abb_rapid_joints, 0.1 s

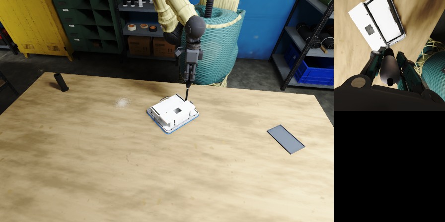R joints 156 10 54 115 -31 -60 134, 511 103 210, 3 0 -100, -93 -37 -3, 32. Torso joints 394. Base. Camera 1216 382 750, -59 -34 -73, -50 87 -1
MoveAbsJ [155.7,10.3,53.7,115.1,-31.2,-59.9,134.1], vmax, fine, tool0;
g_MoveTo 31.7;
Set_torso [394.2];
Set_base [0.0,0.0,0.0];

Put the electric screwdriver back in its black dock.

MoveAbsJ [155.5,9.8,53.4,115.0,-31.3,-60.1,134.1], vmax, fine, tool0;
g_MoveTo 0.0;
